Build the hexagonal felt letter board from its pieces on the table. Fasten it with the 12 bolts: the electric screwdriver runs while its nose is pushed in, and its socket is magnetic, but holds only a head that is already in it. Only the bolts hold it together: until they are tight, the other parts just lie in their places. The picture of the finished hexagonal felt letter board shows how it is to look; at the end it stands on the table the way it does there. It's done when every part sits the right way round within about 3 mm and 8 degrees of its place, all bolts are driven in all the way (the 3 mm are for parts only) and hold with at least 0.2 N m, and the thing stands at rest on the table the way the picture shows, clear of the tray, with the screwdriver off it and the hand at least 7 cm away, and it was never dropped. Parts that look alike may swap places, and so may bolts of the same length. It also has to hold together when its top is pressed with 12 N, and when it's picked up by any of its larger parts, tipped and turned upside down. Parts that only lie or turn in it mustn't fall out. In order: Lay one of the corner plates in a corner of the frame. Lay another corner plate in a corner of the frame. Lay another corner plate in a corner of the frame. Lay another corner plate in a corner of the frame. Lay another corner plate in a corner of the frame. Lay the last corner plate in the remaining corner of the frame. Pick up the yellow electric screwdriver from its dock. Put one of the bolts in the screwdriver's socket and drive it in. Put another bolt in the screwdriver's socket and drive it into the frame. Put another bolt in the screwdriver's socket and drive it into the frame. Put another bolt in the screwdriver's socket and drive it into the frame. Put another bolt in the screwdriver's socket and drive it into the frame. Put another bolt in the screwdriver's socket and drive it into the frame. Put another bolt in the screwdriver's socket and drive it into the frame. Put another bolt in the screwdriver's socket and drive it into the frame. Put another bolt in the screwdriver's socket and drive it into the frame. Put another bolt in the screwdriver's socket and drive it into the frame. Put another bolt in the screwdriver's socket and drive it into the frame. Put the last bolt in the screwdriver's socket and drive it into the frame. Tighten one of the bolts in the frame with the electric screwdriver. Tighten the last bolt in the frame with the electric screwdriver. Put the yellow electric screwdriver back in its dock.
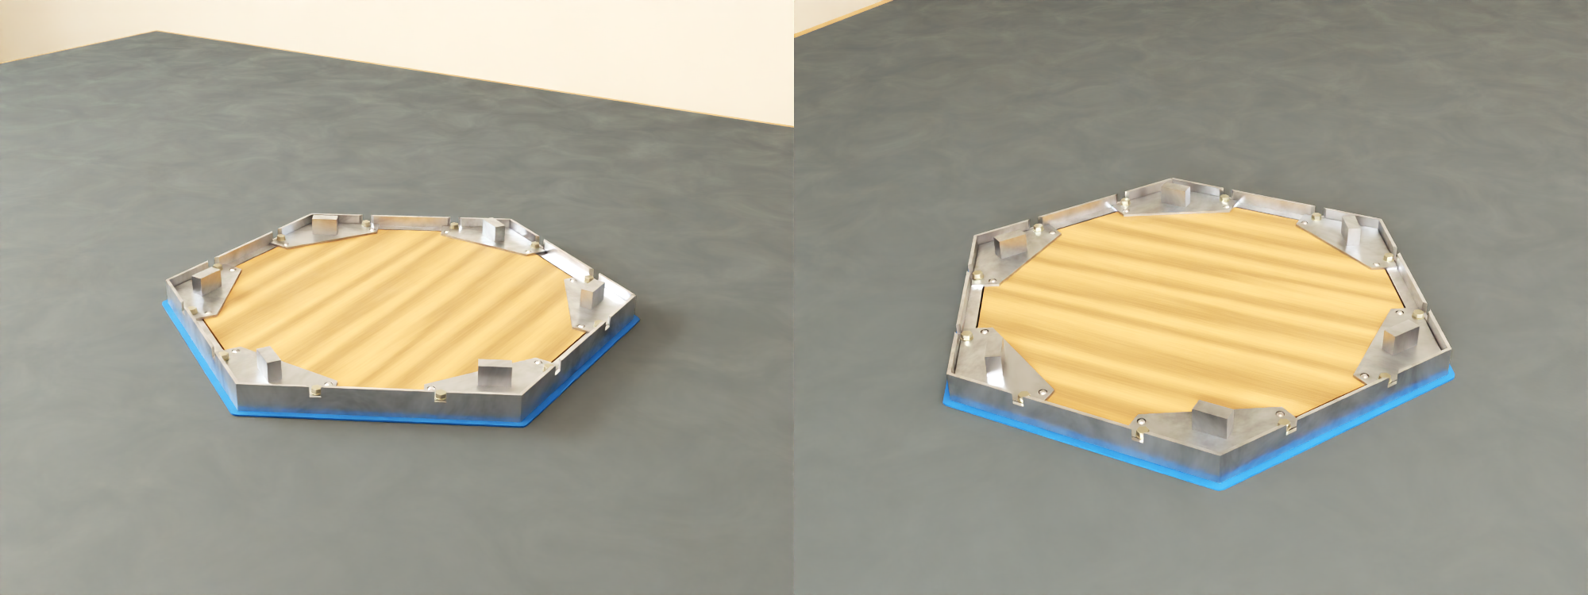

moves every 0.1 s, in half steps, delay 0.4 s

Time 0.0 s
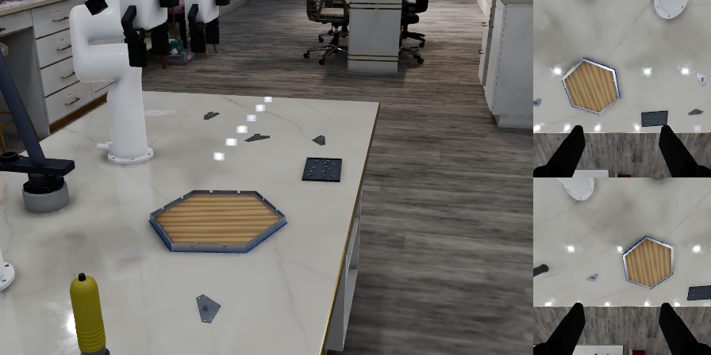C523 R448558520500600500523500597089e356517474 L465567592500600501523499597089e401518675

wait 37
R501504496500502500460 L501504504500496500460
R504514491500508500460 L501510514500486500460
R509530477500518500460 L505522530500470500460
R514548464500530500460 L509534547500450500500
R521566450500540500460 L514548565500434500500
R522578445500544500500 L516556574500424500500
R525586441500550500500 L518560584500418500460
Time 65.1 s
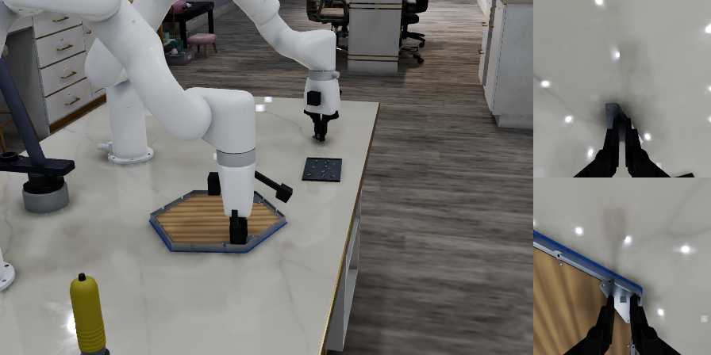C523 R485648524499600500493500400019e398528521 L538647682500600500584500445007e453535645

R498442500 L436494413500526500500
R500418500500504500500 L429502412498526500500
R500406498500508500500 L432502414500524500500
R502398500500510500500 L432500416500524502500
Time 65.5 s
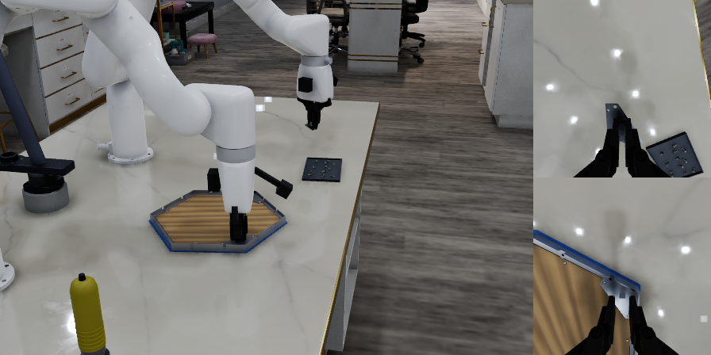C523 R485645523500600500493500400018e397527520 L531636672501600500577500437007e442527644

R502392500500510500500 L430500414500526502500
R499388496500512502500 L434500415500526500500
R496384493500512502500 L433502411498526500500
R492388485499514502500 L436500413498524500500
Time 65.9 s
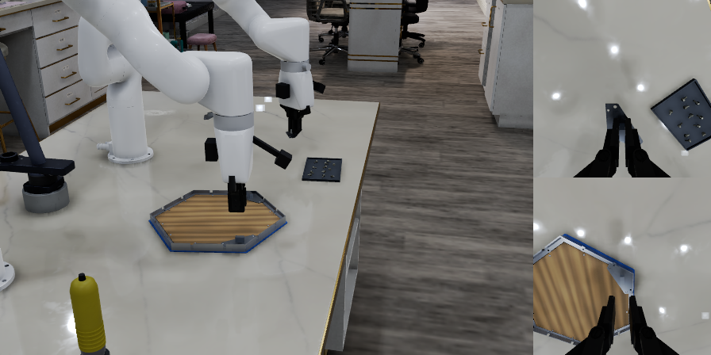C523 R485625523500600500489500401018e388520511 L514636651501600500562500422007e425518646

R489394478499516502500 L438496412500524500500
R480402462500516502500 L437498410500526502500
R473414441500516502500 L439498410500526502500
R464438420499518502500 L437500410498524500500
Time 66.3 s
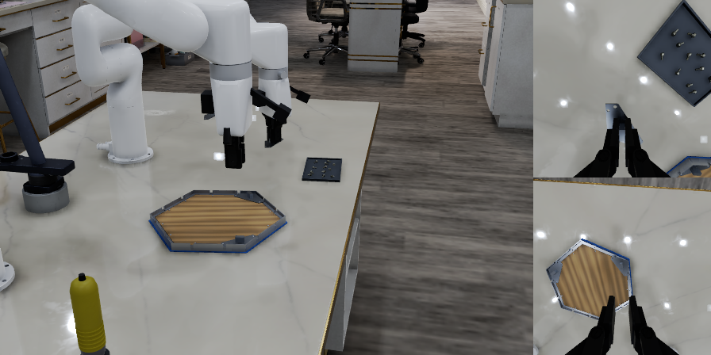C523 R484604522501600500481500402018e383517503 L502636635501600500548499413007e417516650

R457460408499516502500e456502422 L435500411498524500500
R456482404499514502500 L436502415500524500500
R458492403500514500500 L436500415500526500500
R455496406500512500500 L437498417498526500500
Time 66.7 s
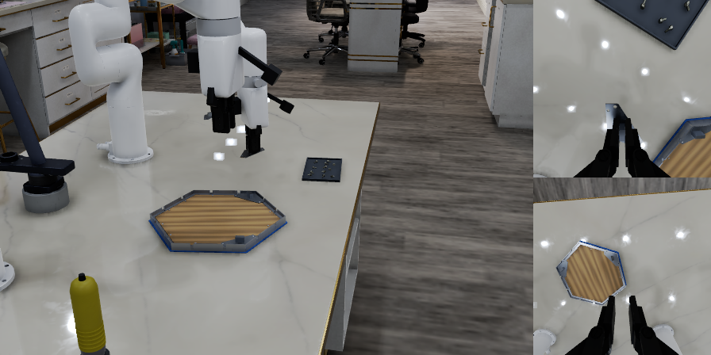C523 R480584512500600500469500405018e376515492 L488635615500600500531500405007e411515652

R453494398500512502500 L432496416498526500500
R452500403499512502500e450518456 L438498420500522500500
R451504401498512500500 L445506425500520500500
R452504396500514500500 L460526444499516502500
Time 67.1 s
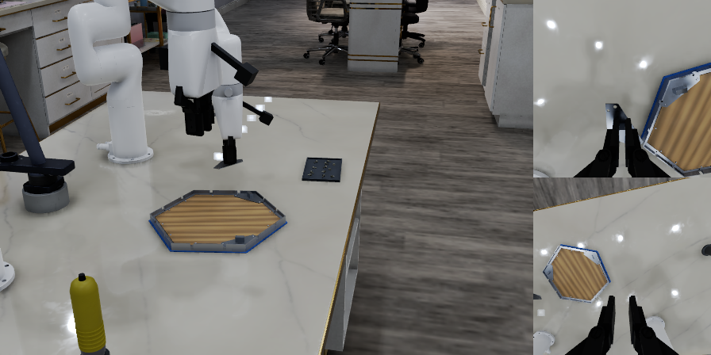C523 R469580489501600500458500409018e363517473 L472636594500600500510500401007e407515651

R456500402500512502500e458516479 L475540467499510502500
R453500398499512502500 L488538486
R452500396498512500500 L497526495
R453498400498512500500e467514490
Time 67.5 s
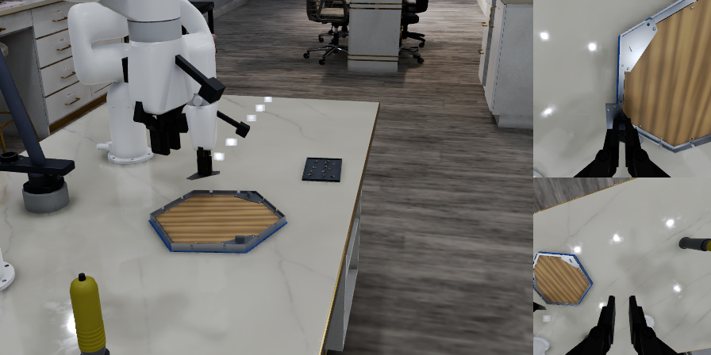C523 R460580470500600500451500413018e354520466 L461636580501600500497500400007e407515648

R454496402500512502500 L500504502
R455500400500514500500 L502500500500500498500
R455506400500512500500e483508496
R457502397498512500500
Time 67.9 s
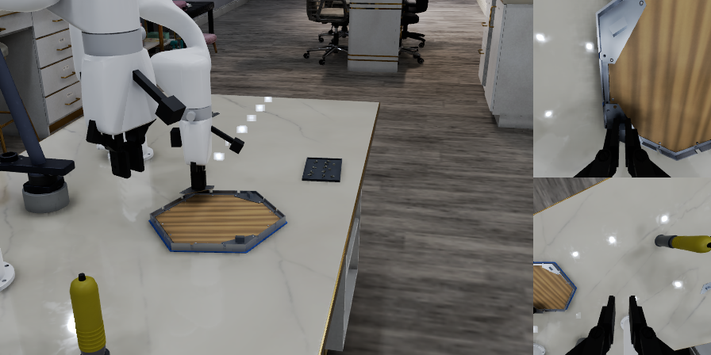C523 R450580449500600500443500418018e345524463 L459643577499600500494500400007e411516641

R458496395498514500500e497504495
R459494399498512500500
R455500398500512500500
R457508397500514500500e509502487
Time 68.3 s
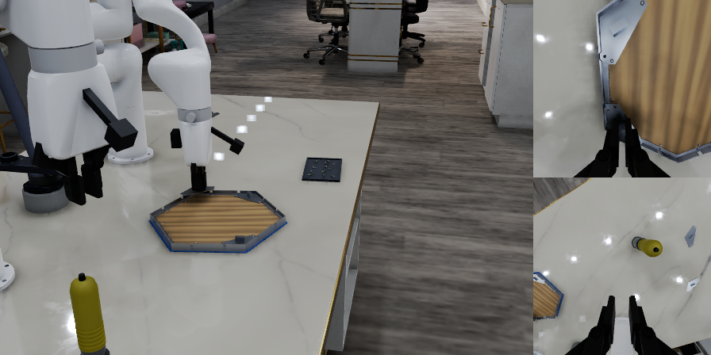C523 R440581427500600501436500423018e340526462 L459644577500600500494500400007e411516641

R462518402500514500500
R463530406498514500500
R464540410498516500500e508512473
R465556416498518500500
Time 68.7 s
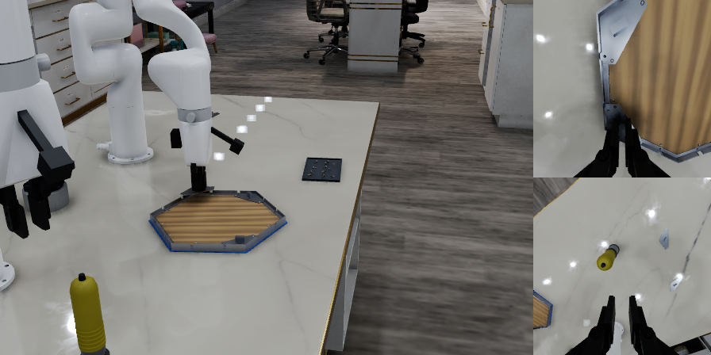C523 R431580405500600500429500430018e340527461 L459644577500600500494500400007e411516641

R464566420498518500500
R467580432498516500500
R473588449498516499500
R482596461500516498500
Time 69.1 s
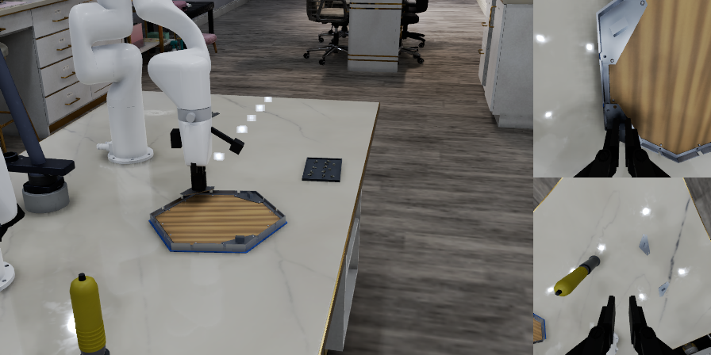C523 R423587385499600501421500438018e342528456 L459644577500600500494500400007e411516641

R489600470500516500500
R494606483498514500500
R496602491498512499514e490530474
R499586496498510499500
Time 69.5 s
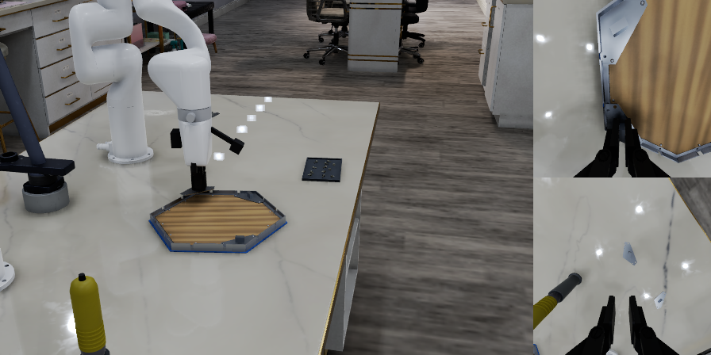C523 R416605372499600501414500449018e342533449 L459644577500600500494500400007e411516641

R504568499498508499500
R506542501498504499500
R500530502500502500500
R500516500
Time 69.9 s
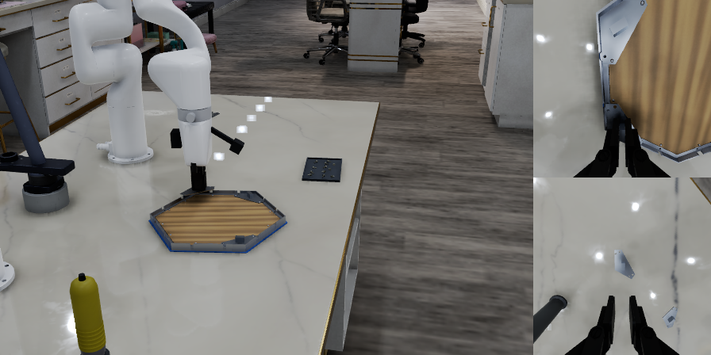C523 R414626368499600501409500458022e342539442 L459644577500600500494500400007e411516641

hold
R500500500
hold
hold
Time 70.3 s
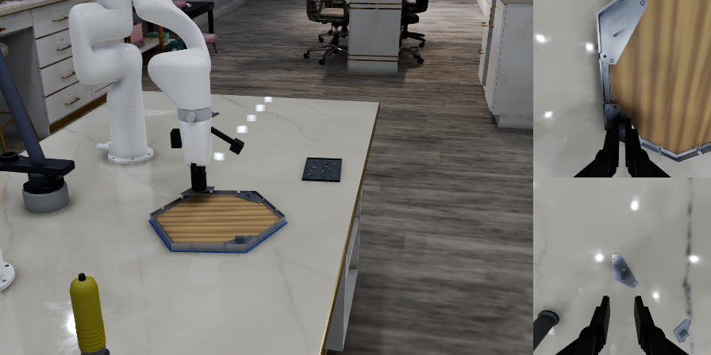C523 R414635368499600501408500461032e341543439 L459644577500600500494500400007e411516641

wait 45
R501504498 L500502502
R501510494 L500510502
R502522489 L499516504
R505536480500498500500 L499516504
R510544481500496500500 L500512502
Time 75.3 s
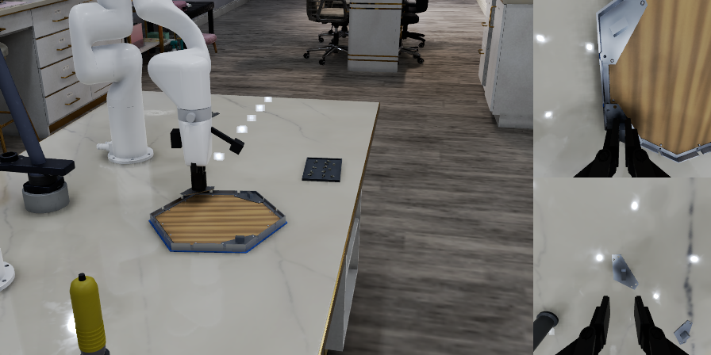C523 R414635368499600500408500461032e341543439 L459644577500600500494500400007e411516641

R506538484 L500508502
R505530486 L499504502
R505532495 L499502502
R500528498 L499502502
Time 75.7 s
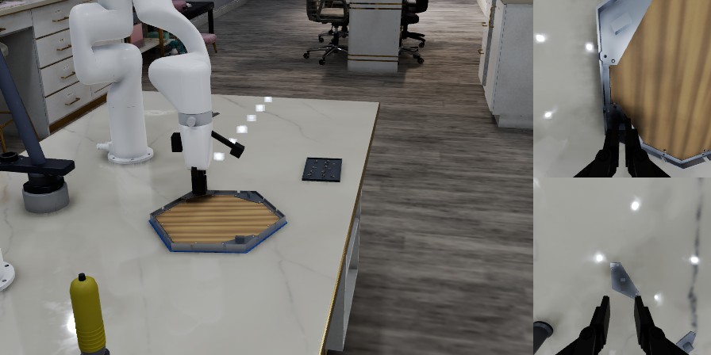C523 R415641365499600501409500460032e343546436 L459647578500600500494500400007e412516639

R501518498 L500502500
R500512498500498500468 L500504500
L500506500
hold
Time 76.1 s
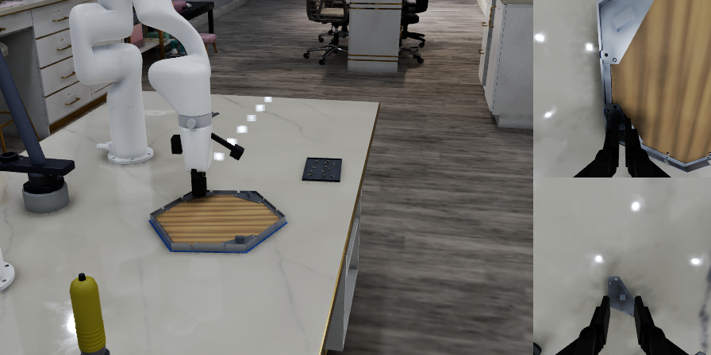C523 R416648362499600501409499459032e344550432 L459648578500600500494500400007e412517639

hold
L500502500
hold
hold
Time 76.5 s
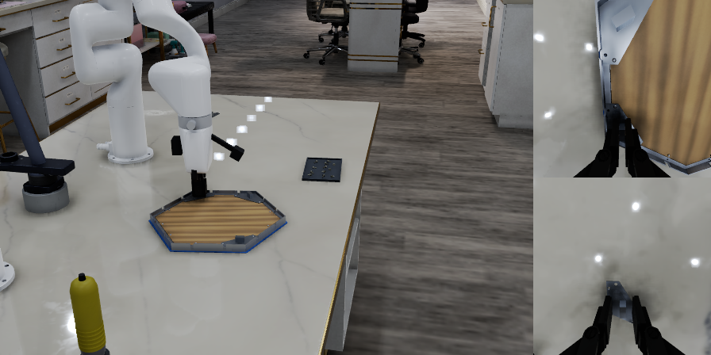C523 R416650362499600501409500458017e344552431 L459648578500600499494499400007e413517638

hold
hold
hold
hold
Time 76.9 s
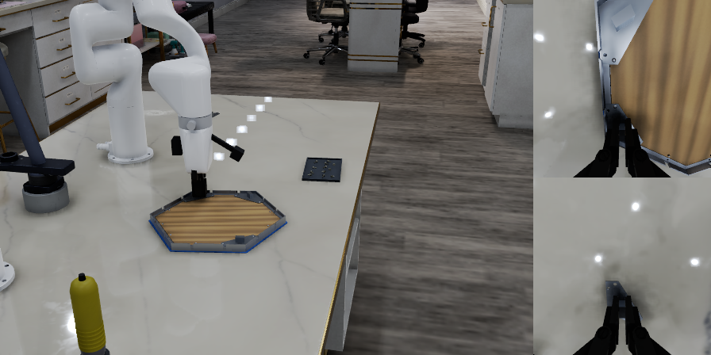C523 R416650362499600500409499458007e344552431 L459648578500600500494500400007e413517638

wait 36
R500496500 L498502500500500498514
R500484500 L498502500500500498511
R499464504
R498436511500496500500
R502420526500488500500 L502496500
R511414547500474500500 L502490501
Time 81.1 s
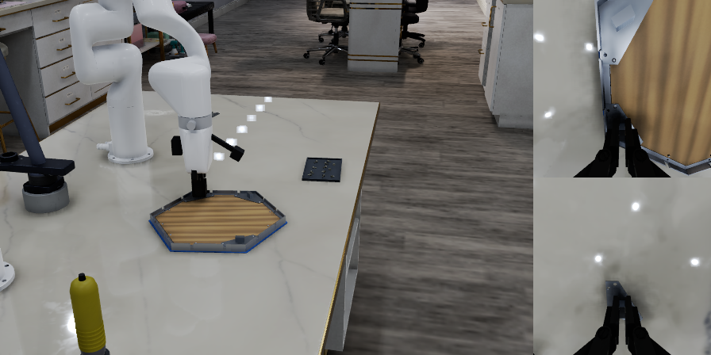C523 R416650362499600501409499458007e344552431 L459648578501600499494499400007e413517638

R519424570502462500500 L502476501
R522430581500454500500 L500458502
R521434587502452501500 L504446507500494500500
R523438593502450501500e475476541 L513448528500482502500
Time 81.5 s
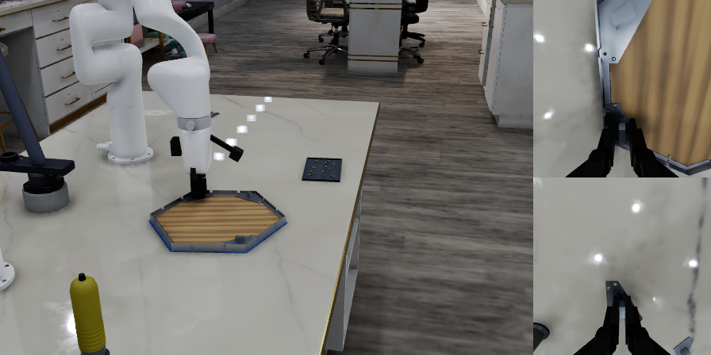C523 R416638365500600499411499455007e343546436 L459649578501600499494499400017e413517638

R523438593502448500500 L519462555500466502500
R522442591502448500500 L524482581500450502500
R524440591502450501500e477496522 L527496594500442500500e478500553
R524438591502450501500 L529500602500436500500
